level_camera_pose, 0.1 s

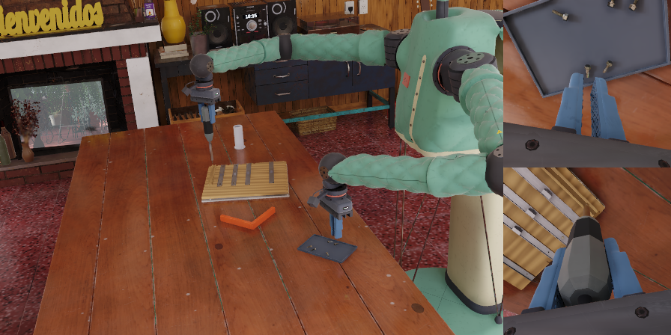R -222 674 2081, 0 100 0, -83 0 56, 34. L 181 855 1471, 0 100 0, -39 0 92, 10. Camera 1659, -3 39 92, 100 8 0
R444668770500600500417500556034 L545714618500600500461500592010

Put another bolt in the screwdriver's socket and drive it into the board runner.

R445669770500600500417500556000
